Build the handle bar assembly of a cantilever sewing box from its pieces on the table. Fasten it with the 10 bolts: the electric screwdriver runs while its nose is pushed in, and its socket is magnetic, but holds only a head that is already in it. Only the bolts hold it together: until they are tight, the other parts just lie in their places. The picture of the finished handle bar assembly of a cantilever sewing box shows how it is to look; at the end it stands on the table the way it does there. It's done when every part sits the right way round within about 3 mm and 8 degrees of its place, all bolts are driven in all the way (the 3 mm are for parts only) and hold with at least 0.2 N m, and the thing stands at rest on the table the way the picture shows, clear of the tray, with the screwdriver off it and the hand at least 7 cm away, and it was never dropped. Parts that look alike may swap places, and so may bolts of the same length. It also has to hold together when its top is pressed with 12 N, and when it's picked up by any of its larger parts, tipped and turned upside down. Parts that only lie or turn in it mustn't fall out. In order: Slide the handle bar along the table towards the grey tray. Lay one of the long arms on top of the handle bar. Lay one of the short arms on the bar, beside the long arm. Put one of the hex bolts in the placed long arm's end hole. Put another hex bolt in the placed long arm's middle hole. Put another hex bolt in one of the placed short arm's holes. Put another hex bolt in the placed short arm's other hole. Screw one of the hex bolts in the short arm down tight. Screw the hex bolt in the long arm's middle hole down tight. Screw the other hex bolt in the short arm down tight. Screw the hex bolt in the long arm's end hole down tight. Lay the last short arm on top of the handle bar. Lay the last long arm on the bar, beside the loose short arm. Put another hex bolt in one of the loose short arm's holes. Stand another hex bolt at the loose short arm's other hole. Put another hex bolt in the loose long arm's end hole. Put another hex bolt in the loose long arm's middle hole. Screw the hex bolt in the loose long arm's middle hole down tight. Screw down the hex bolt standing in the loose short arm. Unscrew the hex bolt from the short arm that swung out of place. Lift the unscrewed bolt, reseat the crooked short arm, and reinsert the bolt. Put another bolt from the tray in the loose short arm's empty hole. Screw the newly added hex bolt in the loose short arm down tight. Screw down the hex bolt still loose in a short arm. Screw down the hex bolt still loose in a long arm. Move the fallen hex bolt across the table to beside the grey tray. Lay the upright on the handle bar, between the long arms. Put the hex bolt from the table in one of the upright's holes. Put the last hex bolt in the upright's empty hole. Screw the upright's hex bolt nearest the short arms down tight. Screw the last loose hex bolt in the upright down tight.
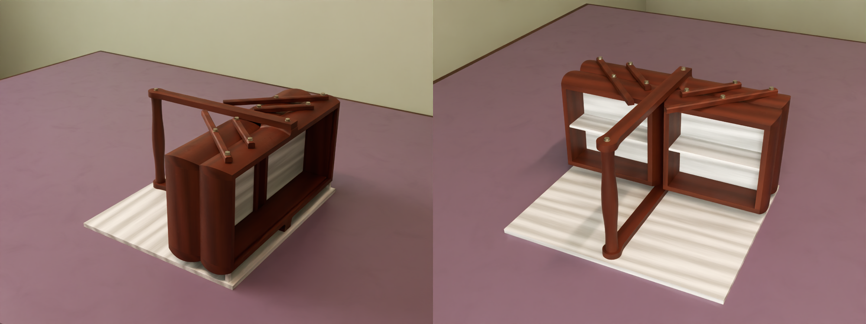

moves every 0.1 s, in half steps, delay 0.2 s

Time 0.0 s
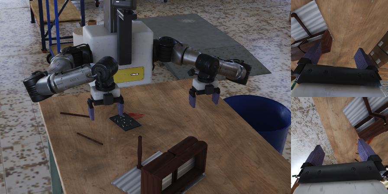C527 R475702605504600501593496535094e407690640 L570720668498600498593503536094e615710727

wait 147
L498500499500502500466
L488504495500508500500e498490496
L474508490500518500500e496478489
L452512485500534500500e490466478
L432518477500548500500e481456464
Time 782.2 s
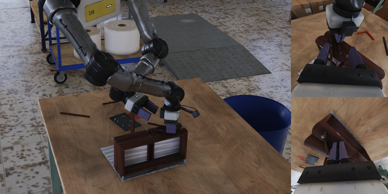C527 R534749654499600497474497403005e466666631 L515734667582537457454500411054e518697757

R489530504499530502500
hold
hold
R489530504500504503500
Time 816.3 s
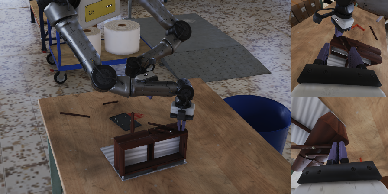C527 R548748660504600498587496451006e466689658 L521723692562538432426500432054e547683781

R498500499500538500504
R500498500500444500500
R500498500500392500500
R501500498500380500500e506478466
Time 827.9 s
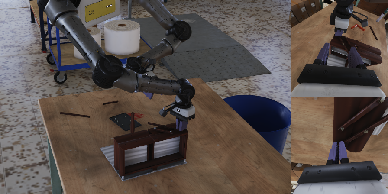C527 R547748663499600504457496590006e471676644 L521723692562538432426500432054e547683781

R499500502500618500500e492516512
R499500502500616500500
R499500502503616500500
R499500502503616500500
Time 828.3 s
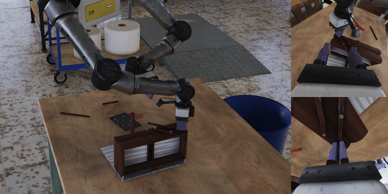C527 R549748662502600503532496595006e469680647 L521722692562538432426500432054e547683781

R499500502500616500500
R499500502500618500500e494516519
R499500502500618500500
R499500502502616501500
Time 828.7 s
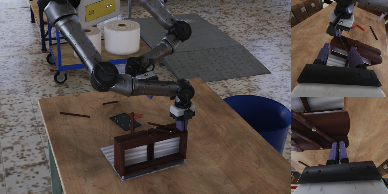C527 R549748661505600500597496525006e467684652 L521722692562538432426500432054e547683781

R499500502500616500500
R499500502500616500500
R499500502500616500500e497516524
R500500500500616500500
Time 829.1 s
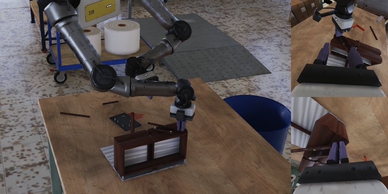C527 R548748659503600497581496442006e466689658 L521723692562538432426500432054e547683781

R500500500500600500514
R500500500500520500504
R500500500500432500500
R500500500500390500500e504482466
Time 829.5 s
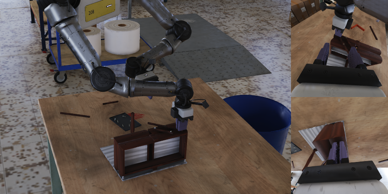C527 R547748659502600497546496411006e466691662 L521723692562538432426500432054e547683781

R500500500500382500500
R501500498500382500500
R500500500500384500500
R500500500500384500500e507478471
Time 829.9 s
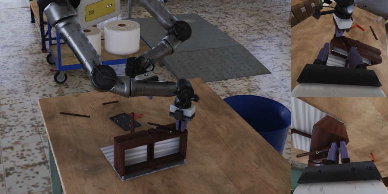C527 R548748660504600498597496476010e466687655 L520723692562538432426500432054e547683781

R500498500500384500500
R501498498500382500500
R499500502502382501500
R499500502502384501500
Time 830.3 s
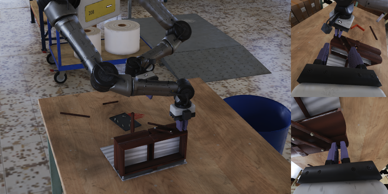C527 R549748661504600502580496560010e468683650 L521723692562538432426500432054e547683781

R500500500500384500500
R501500498500384500500e510476482
R500500500500384500500
R500500500500384500500
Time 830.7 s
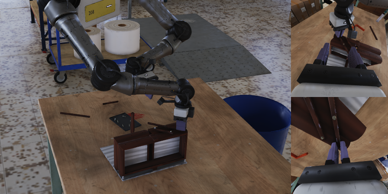C527 R548749663501600504505496600010e470679646 L521723692562538432426500432054e547683781

R500500500500382500500
R500500500500382500500
R501500498500384500500e512478489
R502500501500384500500
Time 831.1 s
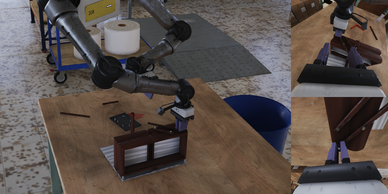C527 R546749663498600503426496567010e471675644 L521723692562538432426500432054e547683781

R500498500500384500500
R500500500500382500500
R500500500500382500500
R500500500500384500500
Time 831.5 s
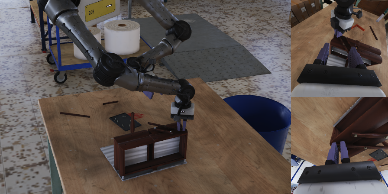C527 R545749662497600500401497486010e473671642 L520723692562538432426500432054e547683781

R500498500500384500500e512480492
R500498500500382500500
R500500500500382500490
R500500500500384500500
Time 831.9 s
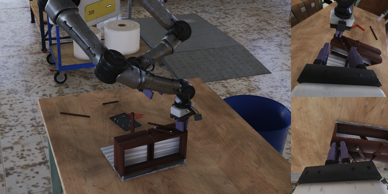C527 R545748661498600497447497415010e475667640 L520723692562538432426500432054e547683781

R500500500500392500500
R500500500500432500500
R499500502500474500500
hold
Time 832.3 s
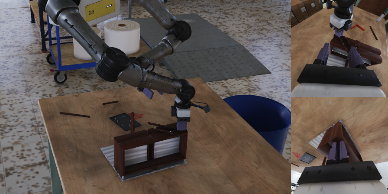C527 R546748659500600496518496402006e476665640 L521723692562538432426500432054e547683781

hold
hold
hold
hold
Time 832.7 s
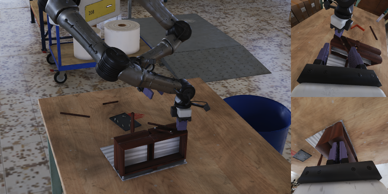C527 R546748659501600496519496402006e476665640 L521723692562538432426500432054e547683781

hold
hold
hold
hold
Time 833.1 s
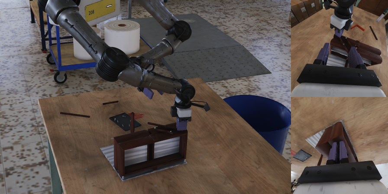C527 R546748659501600496519496402006e476665640 L521723692562538432426500432054e547683781

R499500502500524500500
R499500502500570500500e499502502
R499500502500604500500
R499500502502618501500
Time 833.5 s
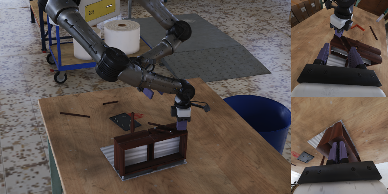C527 R546748660499600496485496401006e476666640 L521722692562538432426500432054e547683781

R500500500502620501500
R502500501500620500500
R500500500500620500500e495512503
R500500500500620500500
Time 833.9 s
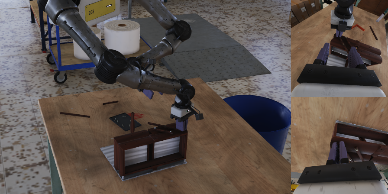C527 R545748661497600498420496441006e474669641 L520723692562538432426500432054e547683781

R500500500500618500500
R500500500500618500500
R499500502500620500500
R500500500500620500500e492514506
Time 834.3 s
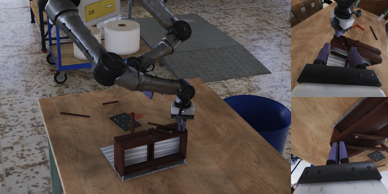C527 R546748663497600502403496526006e472672643 L521723692562538432426500432054e547683781

R500500500500618500500
R500500500500618500500
R499500502500620500500
R499500502500620500500
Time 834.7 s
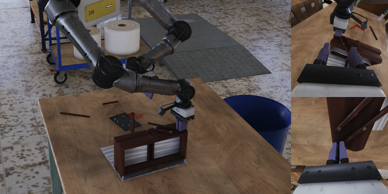C527 R547749663499600504460496592006e471676645 L521723692562538432426500432054e547683781

R499498502500618500500e492516512
R499498502500618500500
R499498502503620500500
R500498500501620498500
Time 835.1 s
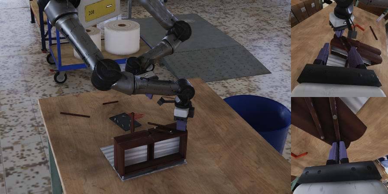C527 R549749662503600503546496589006e469681648 L521722692562538432426500432054e547683781

R500500500500618500500e494516519
R500500500500620500500
R500500500500620500500
R499500502500620500500
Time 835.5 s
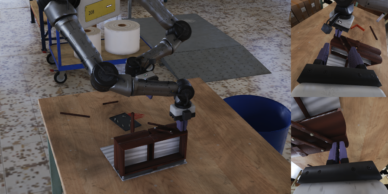C527 R549749661504600500598496519006e467685652 L521722692562538432426500432054e547683781

R499500502500618500500e494518524
R499500502500618500500
R499500502500574500514
R499500502500482500504
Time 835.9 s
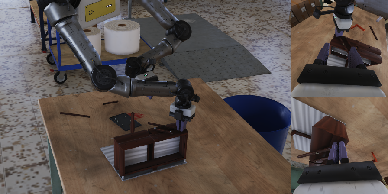C527 R548749659503600497576496435006e466689658 L521723692562538432426500432054e547683781

R499500502500408500500
R499500502500382500500e505478467
R499500502500380500500
R500500497500380500500
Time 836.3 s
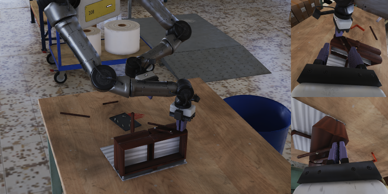C527 R548749661504600499599495485010e466687655 L520723692562538432426500432054e547683781

R501498498502380501500
R500498500502382501500
R500500500500382500500e508478475
R501500498500382500500
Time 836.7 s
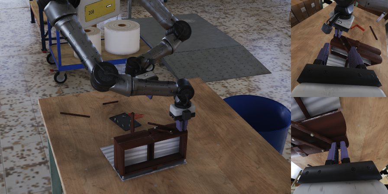C527 R549749662504600503573496568010e468683650 L521723692562538432426500432054e547683781

R501500498500382500500
R500500500500380500500
R500500500500380500500
R500500500500382500500
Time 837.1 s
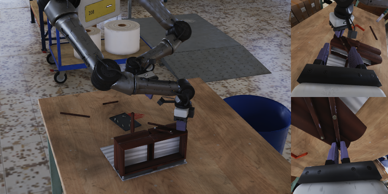C527 R548749663501600504493496600010e470678646 L520723692562538432426500432054e547683781

R500498500500382500500e512476486
R502498501500382500500
R503498500500382500500
R500500500500382500500
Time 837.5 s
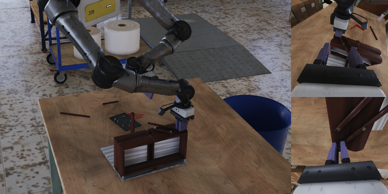C527 R546748663498600503425496566010e472674643 L521722692562538432426500432054e547683781

R500500500500380500500
R500500500500380500500e511480491
R500500500500382500500
R498500499500382500500
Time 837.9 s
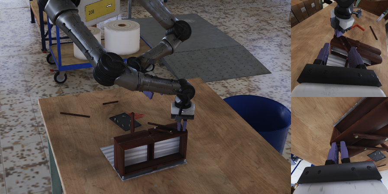C527 R545749662496600500402496482010e474670642 L520723692562538432426500432054e547683781

R498500499500382500500
R500500500500382500500
R500500500500382500490e511482494
R500498500500380500500
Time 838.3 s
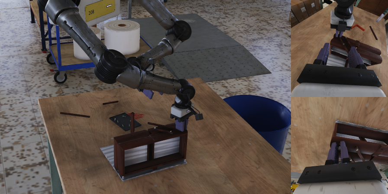C527 R545749660498600497452496412010e475667641 L520723692562538432426500432054e547683781

R500498500500402500500
R500500500500450500500
hold
hold
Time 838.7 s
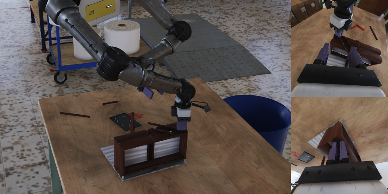C527 R546748660500600496517496402006e477665640 L521722692562538432426500432054e548683781

hold
hold
hold
hold
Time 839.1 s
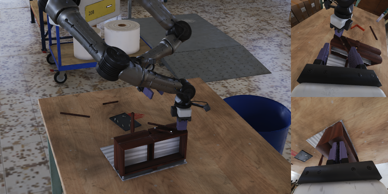C527 R546748660500600496517496401006e477665640 L521723692562538432426500432054e547683781

hold
hold
hold
R500502500500502500500
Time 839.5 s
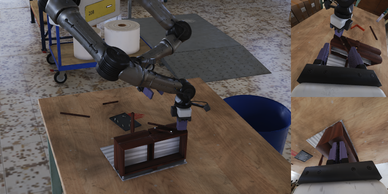C527 R546748660500600496517496401006e477665640 L521723692562538432426500432054e547683781

R500502500500536500500
R499502502500582500500
R499504502500610500500
R499504502500618500500e495510506
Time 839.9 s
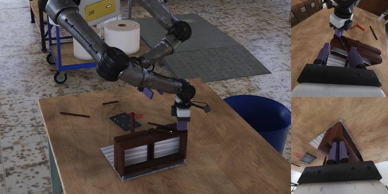C527 R546748660499600496488496401006e476666640 L521723692562538432426500432054e547683781

R499504502500618500500
R499504502500618500500
R499504502500618500500
R499504502500618500500
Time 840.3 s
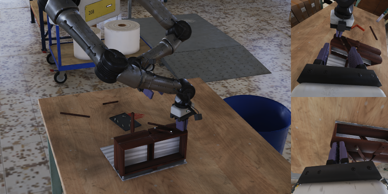C527 R545748661496600499411496455006e474668641 L521723692562538432426500432054e547683781

R499504502500620500500
R500504500500620500500e495514506
R500504500502618501500
R499504502500618500500
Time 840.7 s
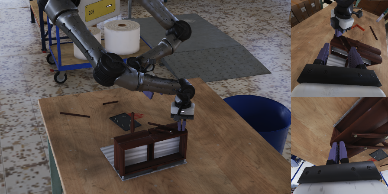C527 R546748663497600502405496531006e473672642 L520723692562538432426500432054e547683781

R499504502500618500500
R499504502501618498500
R500504500501620498500
R500504500500620500500e494516513
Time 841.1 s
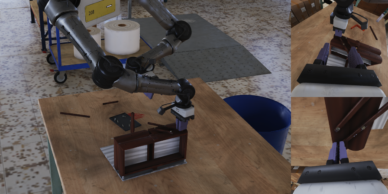C527 R547748663499600504463496593006e471676645 L521722692562538432426500432054e547683781

R500504500500618500500
R500504500500618500500
R499504502500620500500
R499504502500620500500
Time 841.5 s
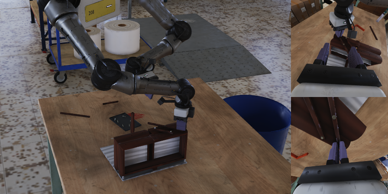C527 R549748662503600503557496582006e469680648 L521723692562538432426500432054e547683781

R499504502500618500500e493518520
R499504502500618500500
R499504502500618500500
R499504502500620500500
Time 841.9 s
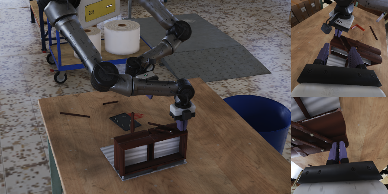C527 R549748661504600500598496519006e467684652 L521722692562538432426500432054e547683781

R499504502500620500500e494518524
R499504502500618500500
R499504502500618500500
R499504502501616498514
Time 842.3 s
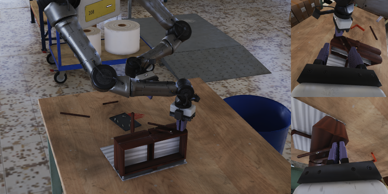C527 R547748659502600496569496428006e466689658 L521723692562538432426500432054e547683781

R499504502501548498504
R499502502500454500500
R499502502500398500500
R499502502502384501500
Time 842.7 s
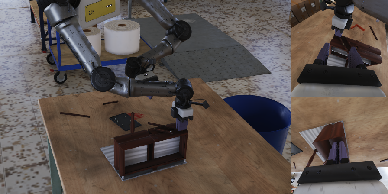C527 R547748659502600496554495416006e466691661 L521722692562538432426500432054e547683781

R499502502502382501500
R501500498500382500500
R503498497500382500500e508478470
R501500498500382500500
